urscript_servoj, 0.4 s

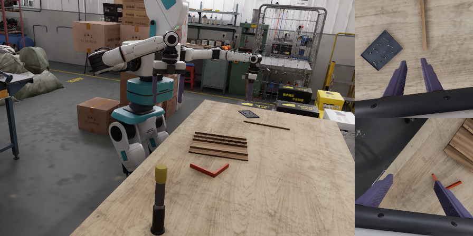R joints 105 63 -80 103 -77 111 -97, 420 -330 309, 0 0 -100, 64 77 0, 100. L joints 87 74 -85 80 89 -93 24, 449 526 161, -1 0 -100, 32 -95 0, 34. Torso joints 345. Base. Camera 1158 -1297 678, -54 77 -35, 80 59 7
servoj([1.8385, 1.0911, -1.3976, 1.7916, -1.3442, 1.9361, -1.6945]) # right
rq_move(57) # right
servoj([1.5229, 1.2989, -1.4761, 1.3926, 1.5549, -1.6285, 0.4208]) # left
rq_move(188) # left
set_torso([0.345])
set_base([0.000, 0.000, 0.0000])

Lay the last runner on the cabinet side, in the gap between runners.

servoj([1.4085, 1.2251, -1.4859, 1.0440, 1.5537, -1.4906, 0.1369]) # left
set_base([0.000, 0.000, 0.0002])
